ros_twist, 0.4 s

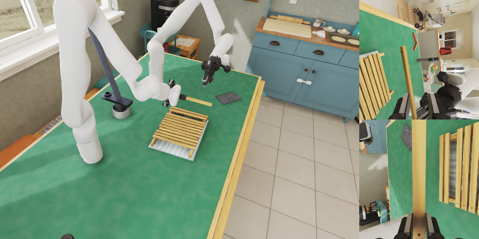R 324 10 246, -2 80 -60, 2 -60 -80, 15. L 446 138 292, 1 -96 -28, -13 -28 95, 25. Camera 678 -801 889, -26 69 -67, 91 40 5

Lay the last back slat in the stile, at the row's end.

right_twist: {linear: {x: -0.014, y: 0.052, z: -0.064}, angular: {x: -0.49, y: -0.01, z: 0.02}}
right_gripper: {position: 0.012}
left_twist: {linear: {x: 0.050, y: 0.185, z: -0.091}, angular: {x: 0.73, y: -0.27, z: -0.15}}
left_gripper: {position: 0.019}
